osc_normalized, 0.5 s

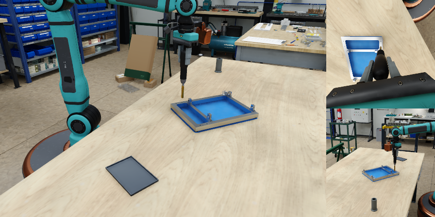R 561 86 225, -1 -1 -100, -83 56 1, 35. Base. Camera 826 -944 518, -30 85 -44, 94 33 0

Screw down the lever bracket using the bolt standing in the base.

[0.001, 0.000, -0.068, 0.000, 0.000, 0.000, 1.00, 0.000, 0.000, 0.000]
